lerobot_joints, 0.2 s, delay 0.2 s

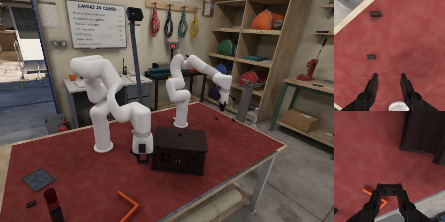R joints 47 -7 -33 138 -5 47 -131, 453 -230 144, 1 0 -100, 51 86 1, 32. L joints 3 -39 -65 144 -40 62 23, 200 656 152, 0 0 -100, 84 -54 0, 47. Camera 1110 -556 762, -74 52 -42, 55 83 5
{"right_j1.pos": 47.3, "right_j2.pos": -6.6, "right_j3.pos": -32.7, "right_j4.pos": 138.0, "right_j5.pos": -4.8, "right_j6.pos": 47.4, "right_j7.pos": -131.1, "right_grip.pos": 36, "left_j1.pos": 2.5, "left_j2.pos": -38.8, "left_j3.pos": -65.0, "left_j4.pos": 144.1, "left_j5.pos": -40.1, "left_j6.pos": 61.9, "left_j7.pos": 22.5, "left_grip.pos": 52}

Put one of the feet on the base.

{"right_j1.pos": 47.8, "right_j2.pos": -12.3, "right_j3.pos": -28.3, "right_j4.pos": 132.0, "right_j5.pos": -6.5, "right_j6.pos": 59.2, "right_j7.pos": -121.5, "right_grip.pos": 23, "left_j1.pos": 5.7, "left_j2.pos": -34.9, "left_j3.pos": -79.6, "left_j4.pos": 145.3, "left_j5.pos": -45.7, "left_j6.pos": 52.4, "left_j7.pos": 20.0, "left_grip.pos": 52}
